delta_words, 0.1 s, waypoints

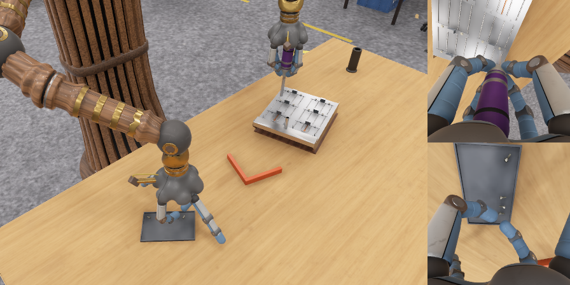R -89 836 620, 0 100 0, 64 0 76, 12, tips 0 -16 162, 146 0 157, 0 16 162, -146 0 158. L 250 682 1120, 5 100 -3, -82 2 -57, 19, tips 0 20 177, 22 0 178, 1 -18 177, -17 0 178. Base. Camera 1630, 0 68 74, 100 0 0

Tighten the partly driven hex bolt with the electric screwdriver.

R left 1 near 1 tipaway 0 open 1t500500500i500500500m500500500r500500500 L down 3 near 1 tipaway 0 close 15t503483490i467503477m504523484r519497488 B500500500
